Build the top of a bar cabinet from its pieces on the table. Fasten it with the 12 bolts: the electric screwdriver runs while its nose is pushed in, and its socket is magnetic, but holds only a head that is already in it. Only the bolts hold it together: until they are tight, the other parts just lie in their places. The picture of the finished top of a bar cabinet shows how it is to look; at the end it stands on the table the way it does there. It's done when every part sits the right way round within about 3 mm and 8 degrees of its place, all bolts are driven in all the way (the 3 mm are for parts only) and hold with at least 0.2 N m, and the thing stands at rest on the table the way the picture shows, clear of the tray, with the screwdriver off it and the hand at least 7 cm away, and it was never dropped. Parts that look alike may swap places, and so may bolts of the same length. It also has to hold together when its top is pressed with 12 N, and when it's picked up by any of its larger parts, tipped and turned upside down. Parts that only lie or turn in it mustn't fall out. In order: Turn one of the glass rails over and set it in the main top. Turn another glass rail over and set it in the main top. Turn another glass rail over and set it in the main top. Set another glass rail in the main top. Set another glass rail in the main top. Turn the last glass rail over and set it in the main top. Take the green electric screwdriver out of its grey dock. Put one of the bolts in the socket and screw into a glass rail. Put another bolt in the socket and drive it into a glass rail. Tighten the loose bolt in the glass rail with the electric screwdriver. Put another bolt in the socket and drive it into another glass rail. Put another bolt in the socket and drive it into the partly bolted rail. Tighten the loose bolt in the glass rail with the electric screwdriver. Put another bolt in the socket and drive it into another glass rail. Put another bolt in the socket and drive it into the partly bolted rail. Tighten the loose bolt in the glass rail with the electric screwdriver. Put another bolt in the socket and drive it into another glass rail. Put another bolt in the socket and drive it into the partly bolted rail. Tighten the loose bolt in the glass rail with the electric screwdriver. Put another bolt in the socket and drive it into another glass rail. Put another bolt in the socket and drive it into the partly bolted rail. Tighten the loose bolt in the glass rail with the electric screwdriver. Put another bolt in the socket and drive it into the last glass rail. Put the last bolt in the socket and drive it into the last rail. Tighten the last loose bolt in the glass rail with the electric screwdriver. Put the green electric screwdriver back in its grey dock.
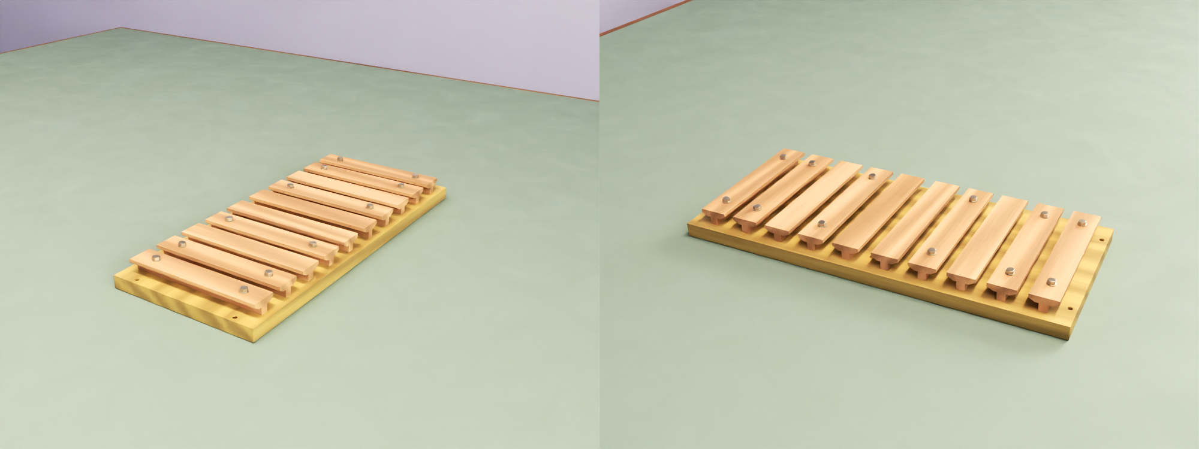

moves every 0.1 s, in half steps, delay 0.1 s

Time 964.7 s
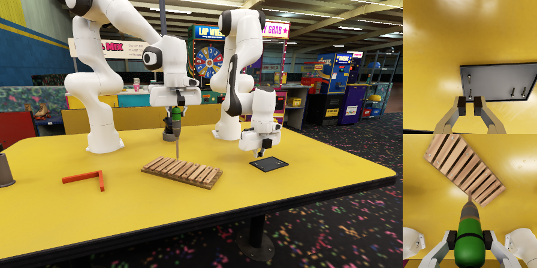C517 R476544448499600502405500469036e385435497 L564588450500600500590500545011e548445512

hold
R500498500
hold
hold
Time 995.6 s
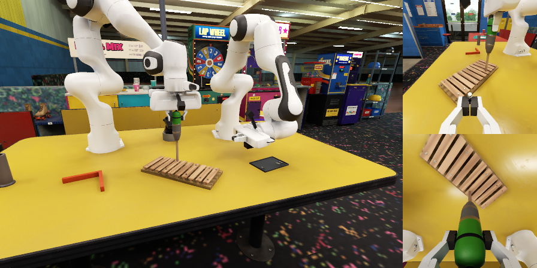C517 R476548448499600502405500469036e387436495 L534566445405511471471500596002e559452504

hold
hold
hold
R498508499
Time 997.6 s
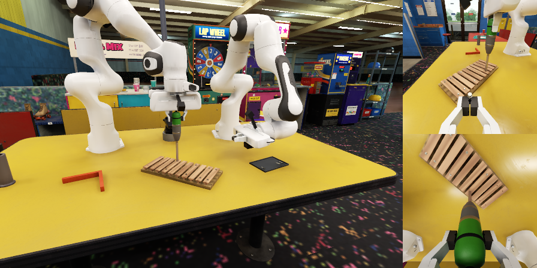C517 R476549448499600502405500469036e387436495 L534567445405511471471500596002e559452504

hold
hold
hold
hold
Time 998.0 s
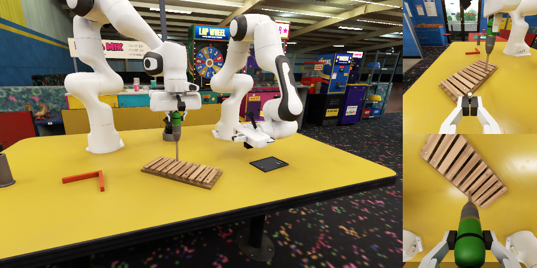C517 R476549448499600502405500469036e387436495 L534566445405511471471500596002e559452504

hold
hold
hold
hold
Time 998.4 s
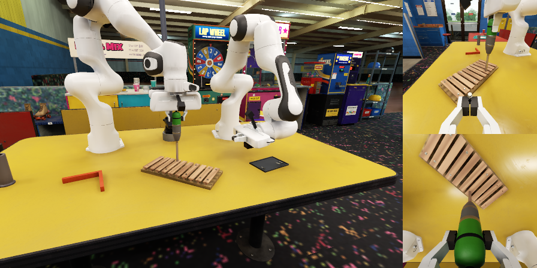C517 R476549448499600502405500469036e387436495 L534566445405511471471500596002e559452504

hold
hold
hold
hold
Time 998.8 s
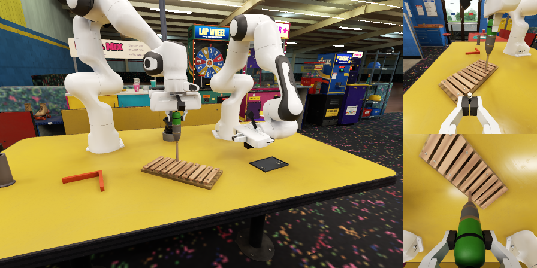C517 R476549448499600502405500469036e387436495 L534566445405511471471500596002e559452504

hold
hold
hold
hold
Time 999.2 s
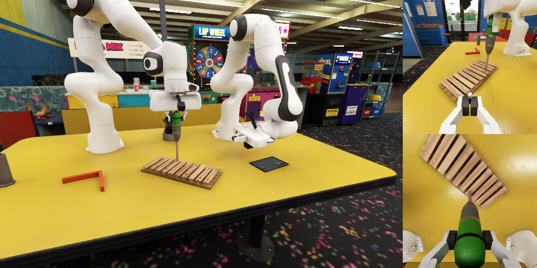C517 R476549448499600502405500469036e387436495 L534566445405511471471500596002e559452504

hold
hold
hold
hold
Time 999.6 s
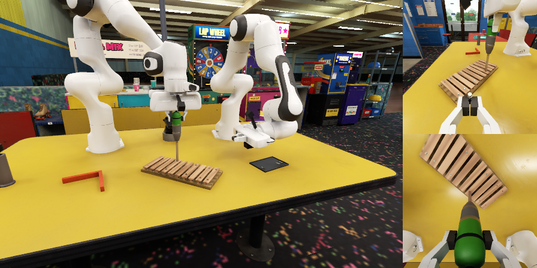C517 R476549448499600502405500469036e387436495 L534566445405511471471500596002e559452504

hold
hold
hold
hold
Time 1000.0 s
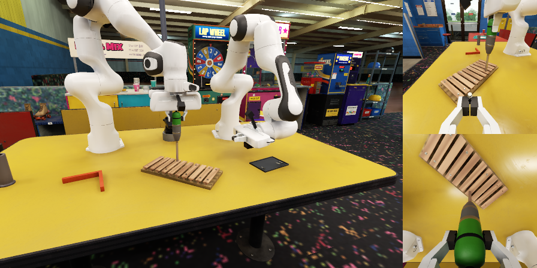C517 R476549448499600502405500469036e387436495 L534566445405511471471500596002e559452504

hold
hold
hold
hold
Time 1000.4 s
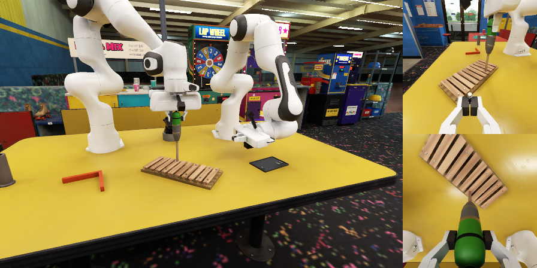C517 R476549448499600502405500469036e387436495 L534566445405511471471500596002e559452504

hold
hold
R497504501
R498498499
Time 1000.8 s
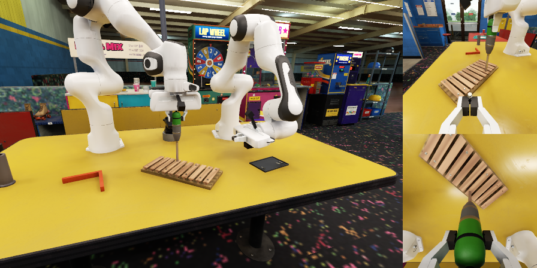C517 R476549448499600502405500469036e387436495 L534567445405511471471500596002e559452504

R499496496502500501500
R504498487508500502500
R506498475513500504500
R509500465519502506500
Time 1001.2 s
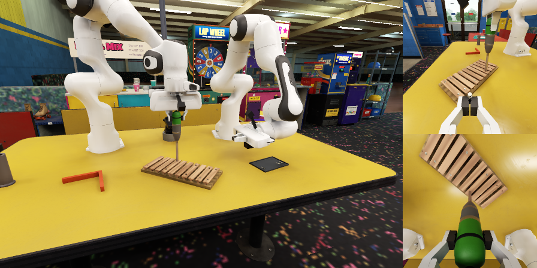C517 R477548445497600508405500469036e389436492 L534567445405511471471500596002e559452504

R511502459523502507500
R512504455525500508500
R514508454525500508500
R517514453527502508500
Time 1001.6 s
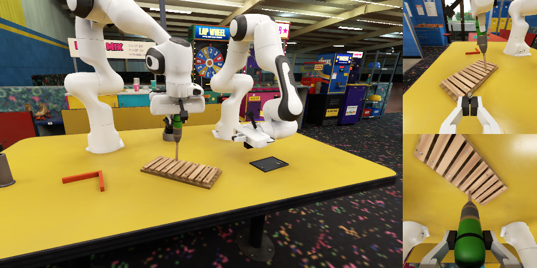C517 R479549437491596528405500469036e397440480 L534566445405511471471500596002e559452504

R517518453527502508500
R517518453527500506500
R510506461522500505500
R499478475506502502500
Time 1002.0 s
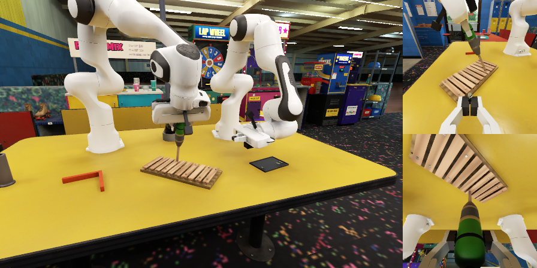C517 R482552427485588546405500469036e405448466 L534567445405511471471500596002e559452504

R481456492483502495500
R459458504462500488500
R440468511450498485500
R438470512448498484500 L498500499
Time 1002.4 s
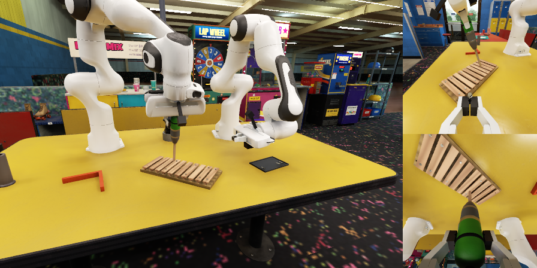C517 R474545427492597525405500470036e395439480 L534567445405511471471500596002e559452504

R449478509456500486500
R466494508471500491500 L500500500
R483506507487500496500
hold
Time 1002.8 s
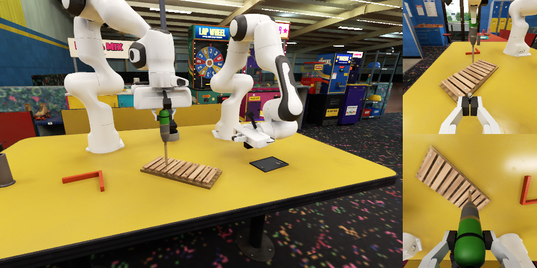C517 R467543428500600502405501470036e385435493 L534567445405511471471500596002e559452504

hold
hold
R500498500 L500500500
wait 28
R498504499
R496512499
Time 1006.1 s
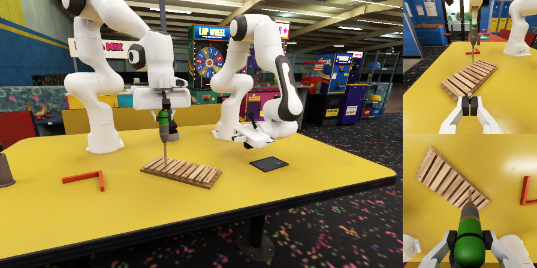C517 R467544429500600502405501470036e385435493 L534567445405511471471500596002e559452504

R496518501499500502500
R497514501
R499508502
hold
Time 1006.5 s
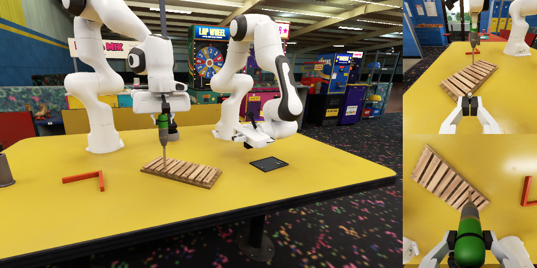C517 R466547429499600502405500470036e386436491 L534567445405511471471500596002e559452504

hold
hold
hold
hold
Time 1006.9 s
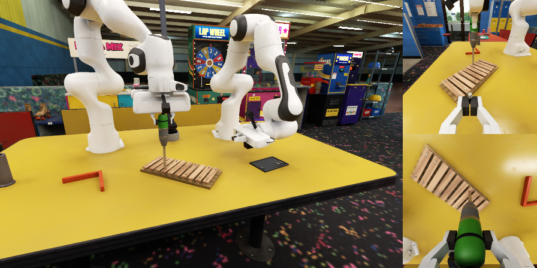C517 R466547429499600502405500470036e386436491 L534567445405511471471500596002e559452504

hold
hold
hold
hold
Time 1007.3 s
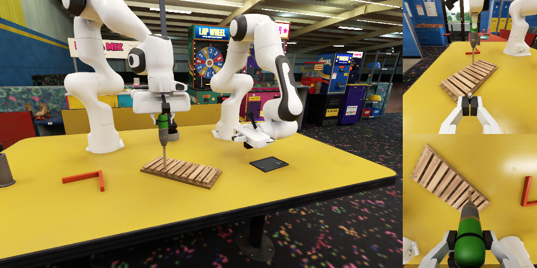C517 R466547429499600502405500470036e386436491 L534567445405511471471500596002e559452504

hold
hold
hold
hold
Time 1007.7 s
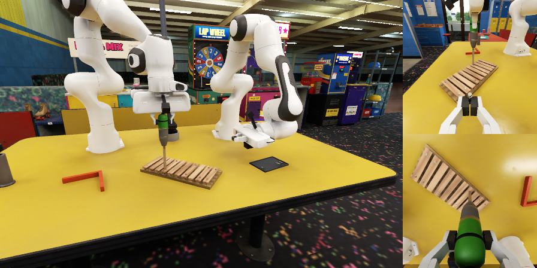C517 R466547429499600502405500470036e386436492 L534567445405511471471500596002e559452504

hold
hold
hold
hold
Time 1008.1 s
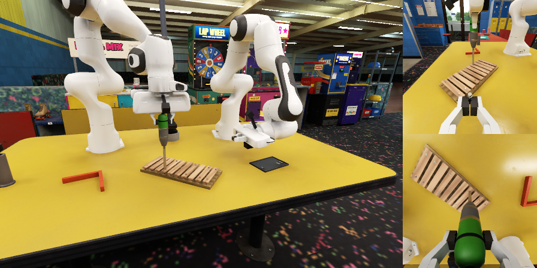C517 R466547429499600502405500470036e386436492 L534567445405511471471500596002e559452504

hold
hold
hold
hold
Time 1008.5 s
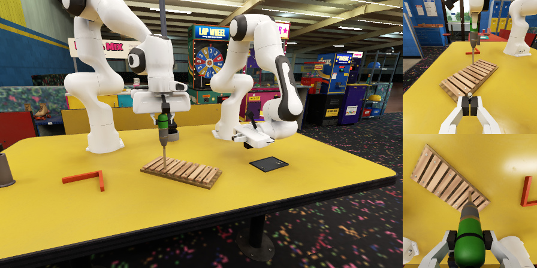C517 R466547429499600502405500470036e386436492 L534567445405511471471500596002e559452504

hold
hold
hold
hold
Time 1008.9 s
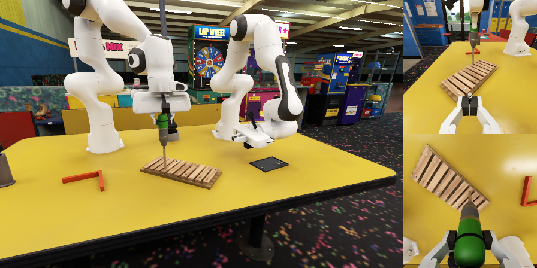C517 R466547429499600502405500470036e386436492 L534567445405511471471500596002e559452504

hold
hold
hold
hold
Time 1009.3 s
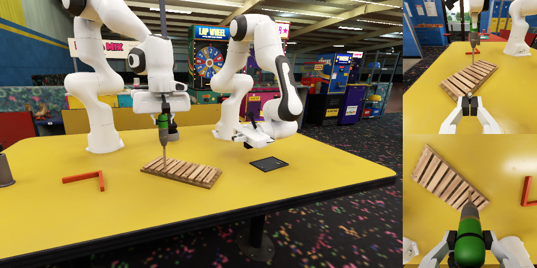C517 R466547429499600502405500470036e386436492 L534567445405511471471500596002e559452504

R500498500
R503496499
R504494499
hold
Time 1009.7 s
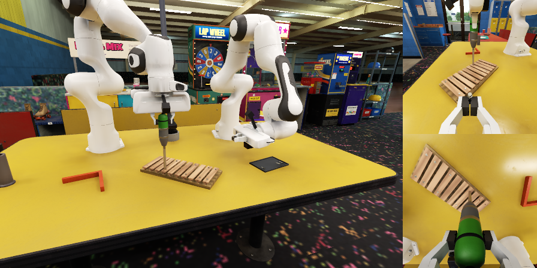C517 R466547429499600502405500470036e386436491 L534567445405511471471500596002e559452504

hold
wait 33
R499500502
R499502502
R499502502
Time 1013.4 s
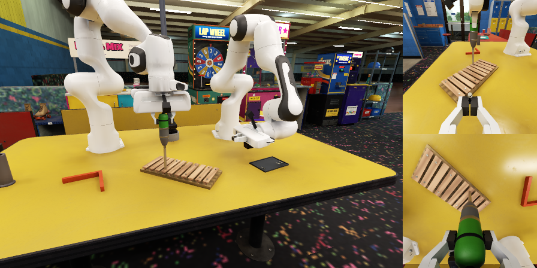C517 R466547429499600502405500470036e386436491 L534567445405511471471500596002e559452504

hold
R499500502
hold
hold
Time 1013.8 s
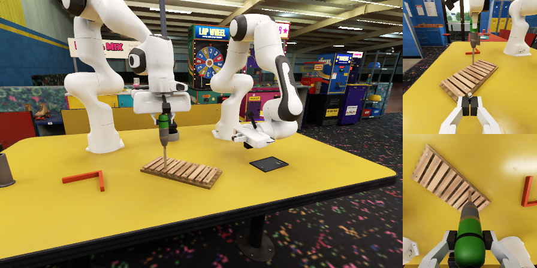C517 R466547429499600502405500470036e386436492 L534567445405511471471500596002e559452504

hold
hold
hold
hold
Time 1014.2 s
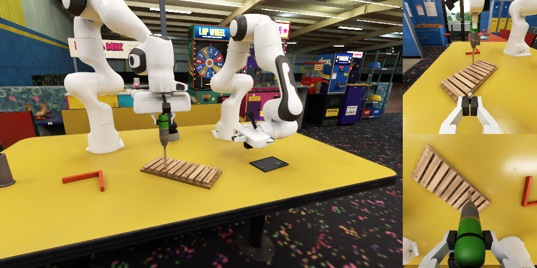C517 R466547429499600501405500470036e386436492 L534567445405511471471500596002e559452504

hold
hold
hold
hold
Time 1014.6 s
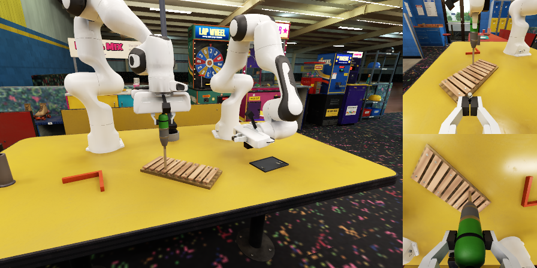C517 R466547429499600501405500470036e386436492 L534567445405511471471500596002e559452504

hold
hold
hold
hold
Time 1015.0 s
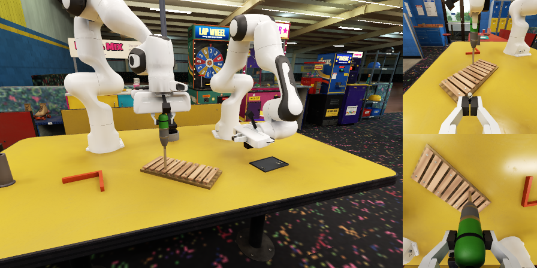C517 R466547429499600501405500470036e386436492 L534567445405511471471500596002e559452504

hold
hold
hold
hold
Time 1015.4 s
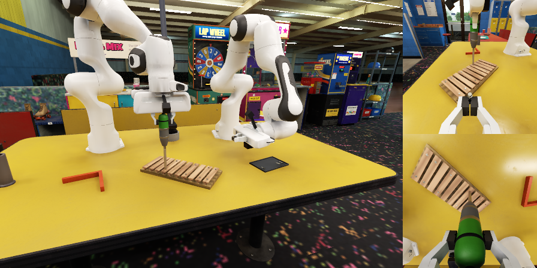C517 R466547429499600501405500470036e386436492 L534567445405511471471500596002e559452504

hold
hold
hold
hold
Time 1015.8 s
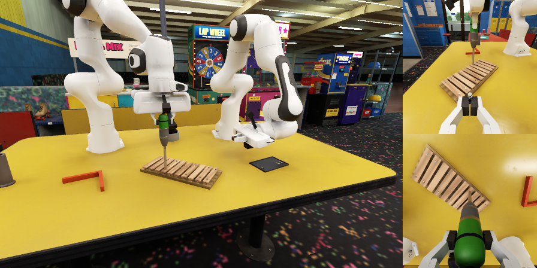C517 R466547429499600501405500470036e386436492 L534567445405511471471500596002e559452504

hold
hold
hold
hold
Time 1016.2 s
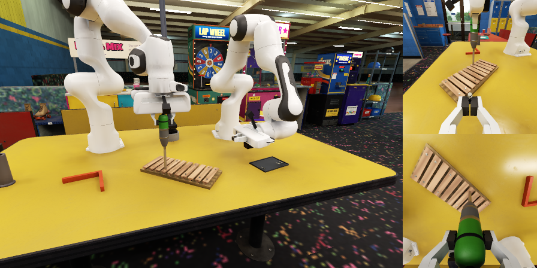C517 R466547429499600502405500470036e386436491 L534567445405511471471500596002e559452504

hold
R500498500
R500502500
R500506500
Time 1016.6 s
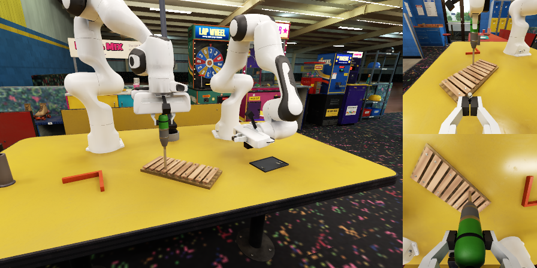C517 R466547429499600502405500470036e386436491 L534567445405511471471500596002e559452504

R499508502
R499510502
hold
hold
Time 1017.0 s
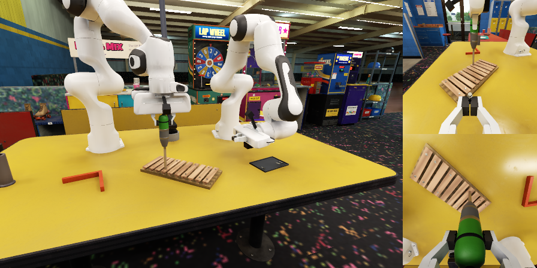C517 R466548429499600502405500470036e386436491 L534567445405511471471500596002e559452504

R500506500
hold
hold
hold
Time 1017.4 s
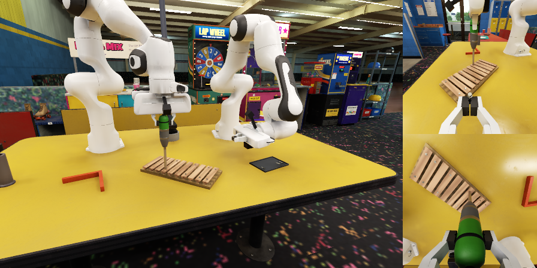C517 R467548429499600502405500470036e387436491 L534567445405511471471500596002e559452504

R497508501
hold
hold
hold
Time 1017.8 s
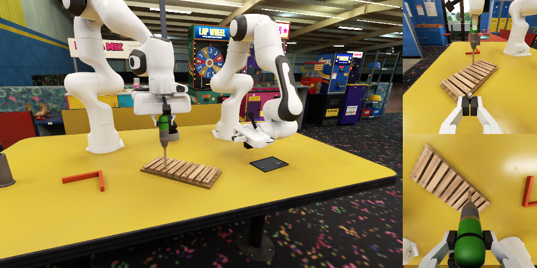C517 R466548429499600502405500470036e387436491 L534567445405511471471500596002e559452504

hold
R499508502
hold
R498506499
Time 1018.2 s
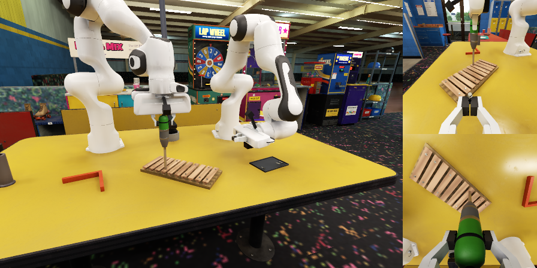C517 R466548429499600502405500470036e387436491 L534567445405511471471500596002e559452504

R498506499
hold
hold
R500508500
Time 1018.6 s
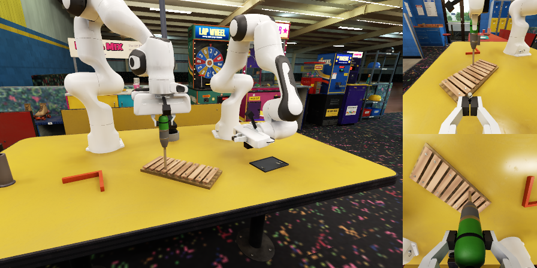C517 R466548429499600502405500469036e387436491 L534567445405511471471500596002e559452504

hold
hold
hold
hold
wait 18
